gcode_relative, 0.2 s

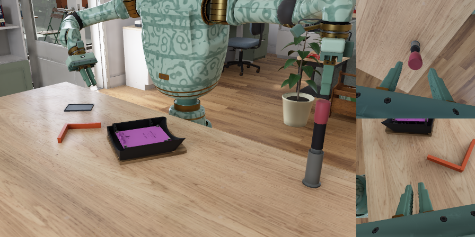R 427 -138 896, 5 62 -78, 100 -8 0, 12. L 354 744 1035, 1 -1 -100, -94 -34 0, 52. Base. Camera 1223 1035 1284, -69 -62 -37, -66 75 0

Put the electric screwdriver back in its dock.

M2
